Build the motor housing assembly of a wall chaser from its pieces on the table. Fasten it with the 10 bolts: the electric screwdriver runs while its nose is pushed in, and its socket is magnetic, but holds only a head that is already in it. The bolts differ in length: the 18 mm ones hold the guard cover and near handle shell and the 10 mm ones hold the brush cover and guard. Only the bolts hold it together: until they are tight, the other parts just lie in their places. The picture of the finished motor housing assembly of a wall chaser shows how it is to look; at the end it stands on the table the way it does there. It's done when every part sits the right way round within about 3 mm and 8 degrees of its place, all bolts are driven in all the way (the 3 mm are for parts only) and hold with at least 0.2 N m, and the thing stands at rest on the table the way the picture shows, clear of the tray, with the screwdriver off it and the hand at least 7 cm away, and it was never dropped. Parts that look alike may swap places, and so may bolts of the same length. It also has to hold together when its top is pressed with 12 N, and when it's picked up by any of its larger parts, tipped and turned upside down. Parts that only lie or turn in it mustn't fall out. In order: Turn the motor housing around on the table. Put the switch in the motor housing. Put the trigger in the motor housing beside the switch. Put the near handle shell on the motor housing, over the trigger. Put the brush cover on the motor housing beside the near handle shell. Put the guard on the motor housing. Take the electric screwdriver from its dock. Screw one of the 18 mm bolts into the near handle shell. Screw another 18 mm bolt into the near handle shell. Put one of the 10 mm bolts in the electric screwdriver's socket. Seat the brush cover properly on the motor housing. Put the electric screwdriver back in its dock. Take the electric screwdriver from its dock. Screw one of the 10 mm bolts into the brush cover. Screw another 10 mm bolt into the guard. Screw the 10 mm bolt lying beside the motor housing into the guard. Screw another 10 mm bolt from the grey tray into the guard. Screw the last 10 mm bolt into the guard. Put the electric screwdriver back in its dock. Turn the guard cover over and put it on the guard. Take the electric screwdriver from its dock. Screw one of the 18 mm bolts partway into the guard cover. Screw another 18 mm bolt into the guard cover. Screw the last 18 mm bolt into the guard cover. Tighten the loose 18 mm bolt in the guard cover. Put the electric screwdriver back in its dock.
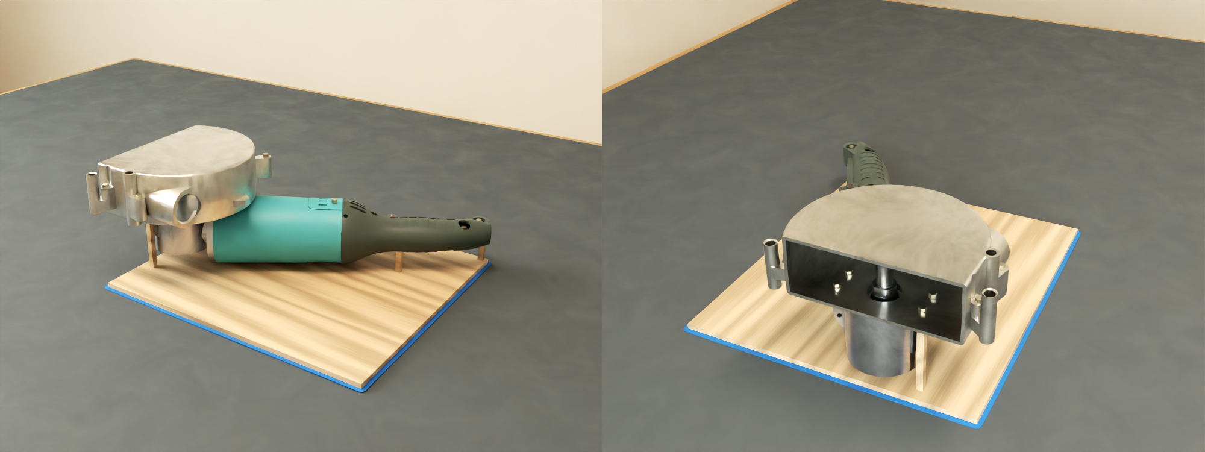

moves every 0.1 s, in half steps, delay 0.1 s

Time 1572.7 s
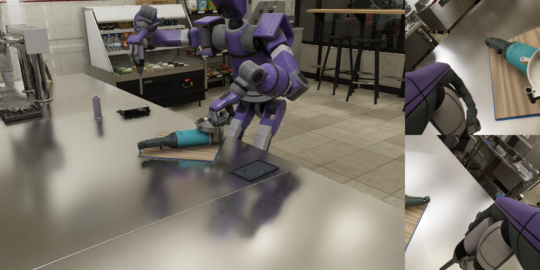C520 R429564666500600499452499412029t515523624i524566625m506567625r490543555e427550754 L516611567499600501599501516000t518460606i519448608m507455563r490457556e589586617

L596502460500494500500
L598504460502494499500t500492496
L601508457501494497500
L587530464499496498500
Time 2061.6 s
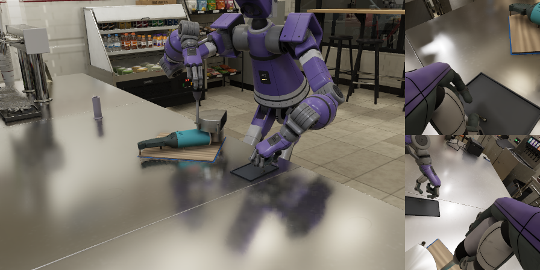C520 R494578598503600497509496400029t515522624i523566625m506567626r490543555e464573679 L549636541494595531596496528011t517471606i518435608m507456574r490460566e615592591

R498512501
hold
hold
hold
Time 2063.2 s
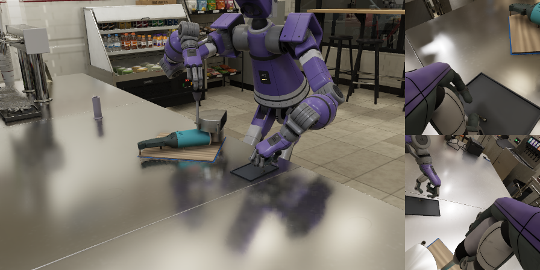C520 R494579598503600496509496400029t515522624i523566625m506567626r490543555e464573679 L549636541494595531596496528011t517471606i518435608m507456574r490460566e615592591

Re518530491
hold
hold
R498510501
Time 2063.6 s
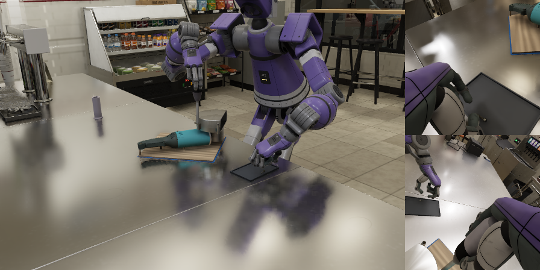C520 R494579598503600496509496400029t514522624i523566625m506567626r490543555e466576678 L549636541494595531596496528011t517471606i518435608m507456574r490460566e615592591

hold
R500512500
hold
R500510500502502499500
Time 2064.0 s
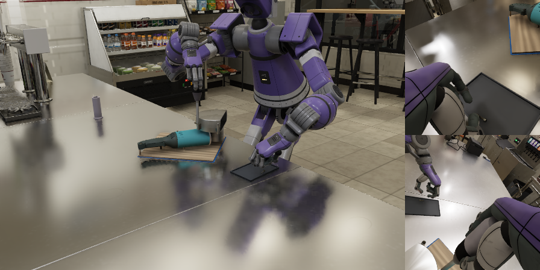C520 R494579598503600496509496400029t514522624i523566625m506567626r490543555e466576678 L549636541494595531596496528011t517471606i518435608m507456574r490460566e615592591

R498512501
hold
hold
hold
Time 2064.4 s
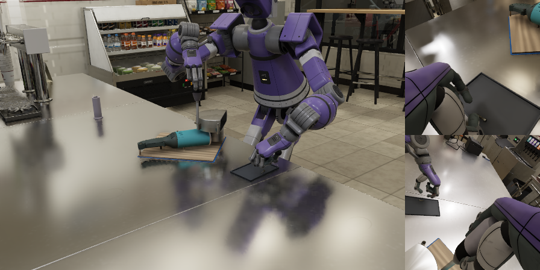C520 R494579598503600497508496400029t514522624i523566625m506567626r490543555e466576678 L549636541494595531596496528011t517471606i518435608m507456574r490460566e615592591

hold
R500512500
hold
hold
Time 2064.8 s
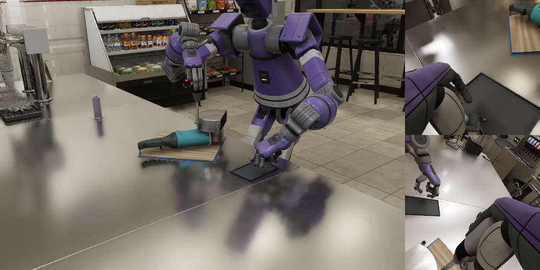C520 R494579598503600496508496400029t514522624i523566625m506567626r490543555e466577678 L549636541494595531596496528011t517471606i518435608m507456574r490460566e615592591

Rt503531490
hold
R500512500
hold
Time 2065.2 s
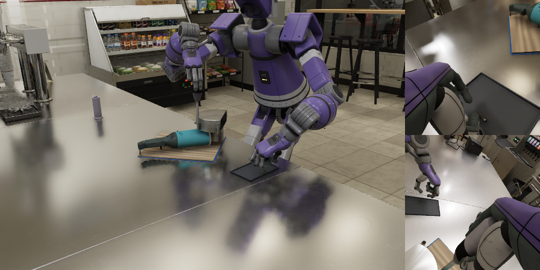C520 R494579598503600497508496400029t514522624i523566625m506567626r490543555e466577678 L549636541494595531596496528011t517471606i518435608m507456574r490460566e615592591

hold
R498512501
hold
hold
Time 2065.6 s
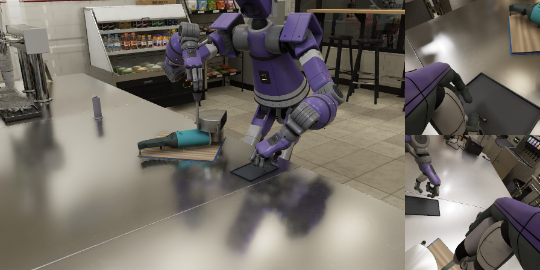C520 R494579598503600497508496400029t514522624i523566625m506567626r490543555e466577678 L549636541494595531596496528011t517471606i518435608m507456574r490460566e615592591

R501512502
hold
hold
R500512500
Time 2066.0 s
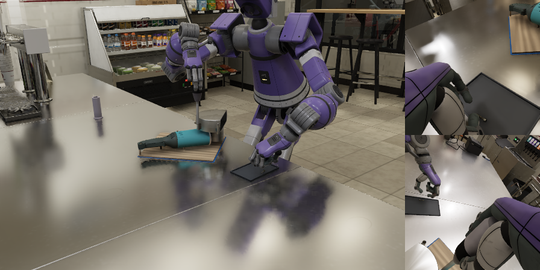C520 R494580598503600496508496400029t514522624i523566625m506567626r490543555e466577678 L549636541494595531596496528011t517471606i518435608m507456574r490460566e615592591

hold
R500512500
hold
Rt510531490
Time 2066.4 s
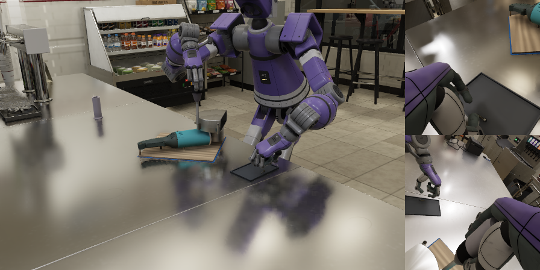C520 R494580598504600497509496400029t508522624i523564625m507568626r490544556e466577678 L549636541494595531596496528011t517471606i518435608m507456574r490460566e615592591

R496512501501502502500t509531490
hold
hold
R500514500
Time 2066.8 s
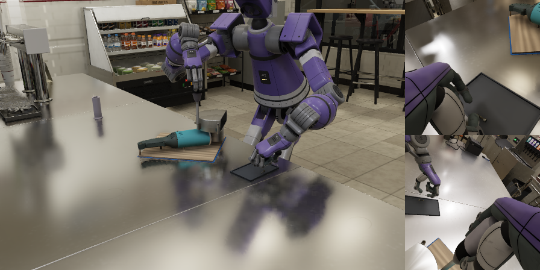C520 R494580598503600496508496400029t515522624i523566625m506567626r490543555e466577678 L549636541494595531596496528011t517471606i518435608m507456574r490460566e615592591

hold
R500512500
hold
hold
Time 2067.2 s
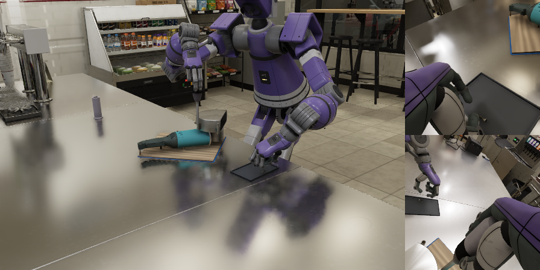C520 R494580598503600496508496400029t515522624i523566625m506567625r490543555e466577678 L549636541494595531596496528011t517471606i518435608m507456574r490460566e615592591

hold
hold
hold
hold
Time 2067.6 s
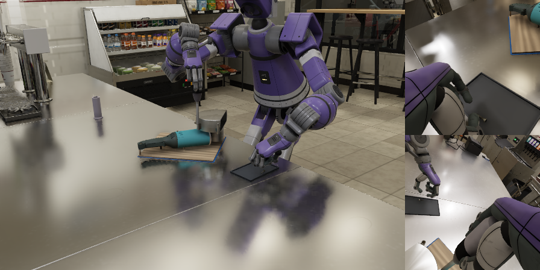C520 R494580598503600496508496400029t515522624i523566625m506567625r490543555e466577678 L549636541494595531596496528011t517471606i518435608m507456574r490460566e615592591

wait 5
Rt503531490
Ri498485495
R501514502
R501514502502502499500
R498512501
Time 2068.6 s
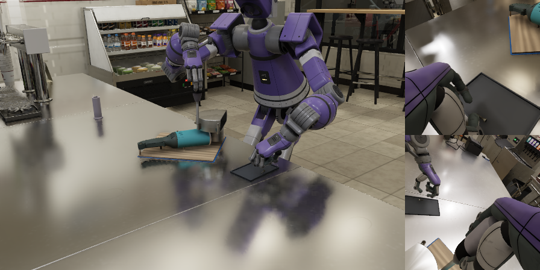C520 R494580598503600496508496400029t515522624i523566625m506567625r490543555e466577678 L549636541494595531596496528011t517471606i518435608m507456574r490460566e615592591

hold
R500512500
hold
hold
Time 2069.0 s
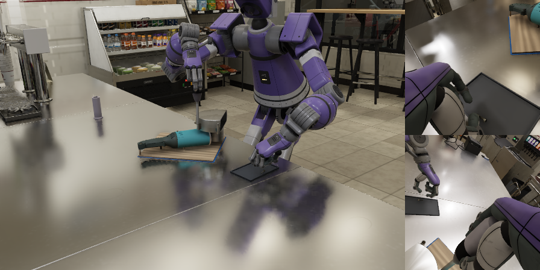C520 R494580598503600496507496400029t515522624i523566625m506567625r490543555e466577678 L549636541494595531596496528011t517471606i518435608m507456574r490460566e615592591

hold
hold
hold
hold
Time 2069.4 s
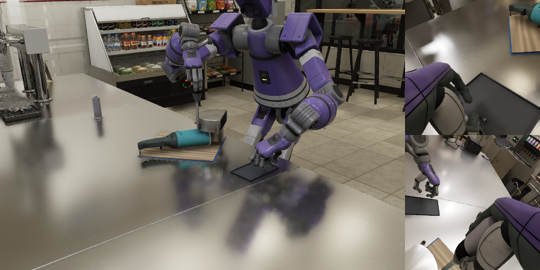C520 R494580598503600496507496400029t515522624i523566625m506567625r490543555e466577678 L549636541494595531596496528011t517471606i518435608m507456574r490460566e615592591

Rm500484494
hold
R500514500
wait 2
R501512502
hold
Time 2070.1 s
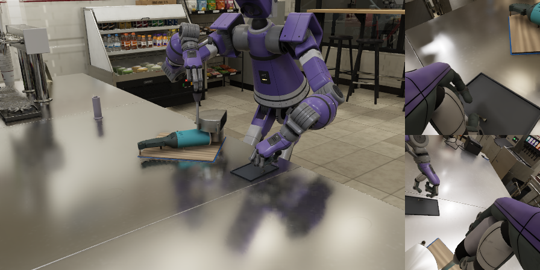C520 R494580598503600496507496400029t515522624i523566625m507567625r490543555e466577678 L549636541494595531596496528011t517471606i518435608m507456574r490460566e615592591

R498512501
hold
hold
hold
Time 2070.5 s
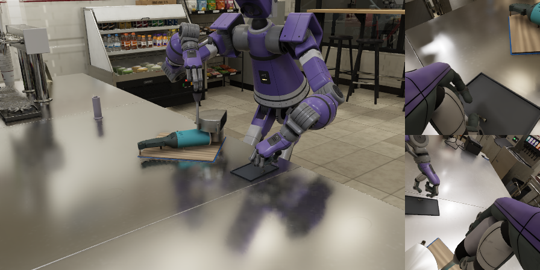C520 R494580598503600496507496400029t515522624i523566625m507567625r490543555e466577678 L549636541494595531596496528011t517471606i518435608m507456574r490460566e615592591

hold
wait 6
Re527538486
hold
hold
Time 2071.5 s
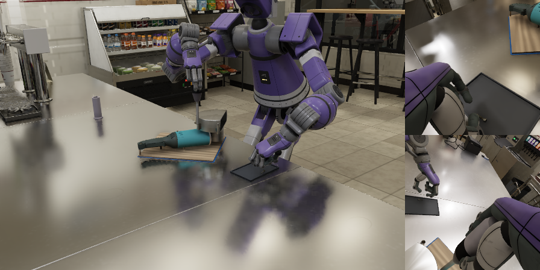C520 R493580598503600496507496400029t515522624i523566625m507567625r490543555e468579677 L549636541494595531596496528011t517471606i518435608m507456574r490460566e615592591

hold
hold
hold
hold
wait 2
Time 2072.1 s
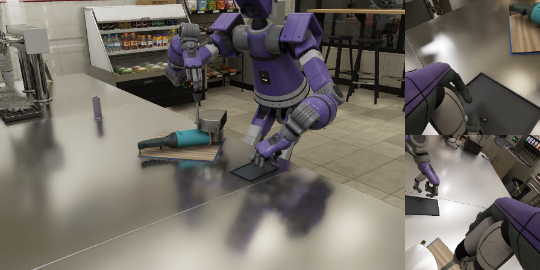C520 R494580598503600496507496400029t515522624i523566625m507567625r490543555e469581676 L549636541494595531596496528011t517471606i518435608m507456574r490460566e615593591

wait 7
R500510500
R500502500
R500494500
R500492500
R500492500
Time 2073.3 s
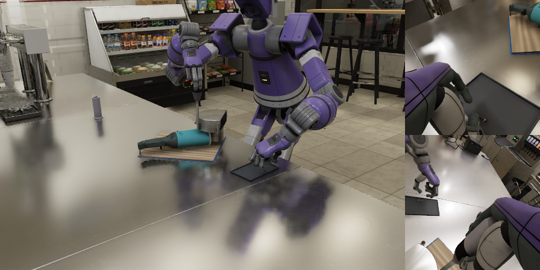C520 R494578598503600497507497400030t515522624i523566625m507567626r490543555e469580675 L549636540494595531596496528011t517471606i518435608m507456574r490460566e615593591

R500486500
R500482500i499486496
R501482502
R501482502
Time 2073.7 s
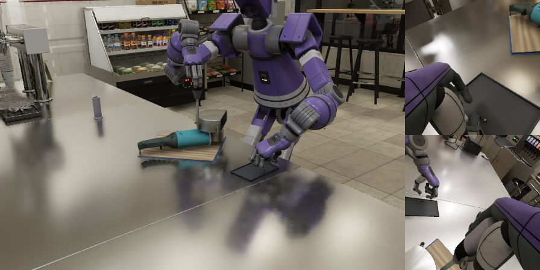C520 R493576598503600497507497400030t515522624i524566625m507567626r490543555e469578674 L549636540494595531596496528011t517471606i518435608m507456574r490460566e615593591

R500480500i497485495
R500484500
R500490500
hold
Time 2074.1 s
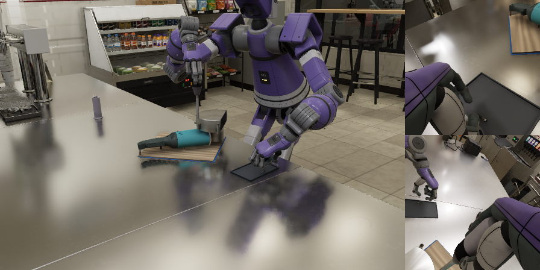C520 R493573598503600497507497400030t515522624i523566625m507567626r490543555e469577673 L549636540494595531596496528011t517471606i518435608m507456574r490460566e615593591

Rt504531490
hold
hold
hold
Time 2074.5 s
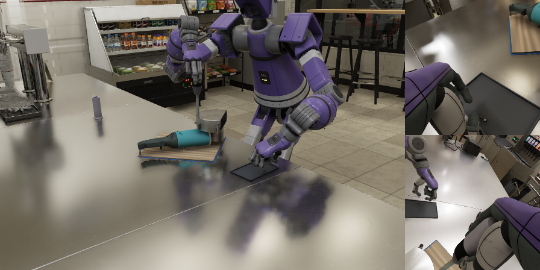C520 R493573598503600497507497400030t516522624i523566625m507567626r490543555e469576673 L549636540494595531596496528011t517471606i518435608m507456574r490460566e615593591

Rt502531490
hold
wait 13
Rt501531490
Ri499486496m498484494
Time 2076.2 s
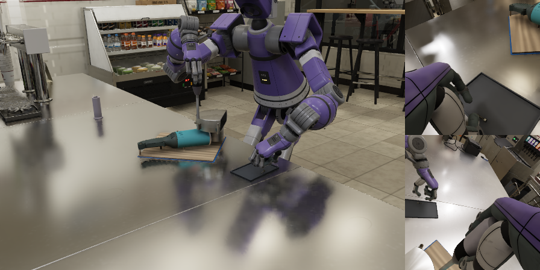C520 R493573598503600497507497400030t516522624i523566625m507567626r490543555e469576673 L549636540494595531596496528011t517471606i518435608m507456574r490460566e615593591

hold
hold
Rm500484493
Ri497486495
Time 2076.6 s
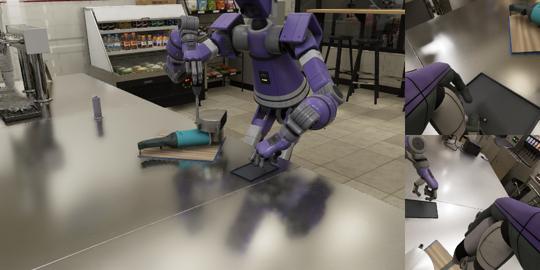C520 R493573598503600497507497400029t515522624i524566625m506567626r490543555e469576673 L549636540494595531596496528011t517471606i518435608m507456574r490460566e615593591

hold
Rt503531490
hold
hold
hold
